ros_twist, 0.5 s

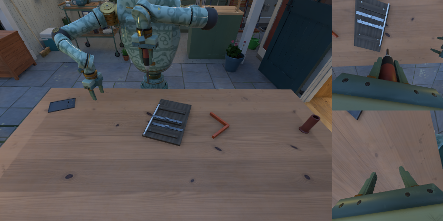R 445 -290 97, 0 1 -100, -96 29 1, 62. L 447 9 312, 0 0 -100, -26 -97 0, 32. Base. Camera 1191 106 690, -72 0 -69, -1 100 1

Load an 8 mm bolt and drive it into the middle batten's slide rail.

right_twist: {linear: {x: -0.027, y: -0.210, z: 0.006}, angular: {x: 0.00, y: 0.00, z: 0.00}}
right_gripper: {position: 0.062}
left_twist: {linear: {x: 0.013, y: -0.151, z: 0.006}, angular: {x: 0.01, y: -0.01, z: -0.02}}
left_gripper: {position: 0.022}
cmd_vel: {linear: {x: 0.000, y: 0.000}, angular: {z: 0.000}}
